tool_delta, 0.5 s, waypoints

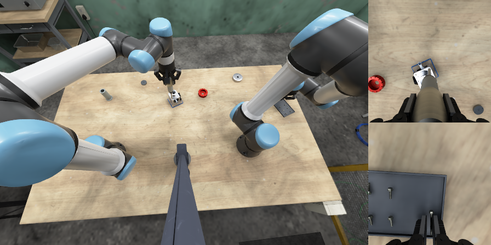R 692 809 530, -1 100 0, -48 0 88, 8. L -81 584 484, 0 100 0, -100 0 -6, 37. Camera 839, 0 92 38, 100 0 0

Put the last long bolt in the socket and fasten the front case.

R500498502500500500501 L500500505500500500490
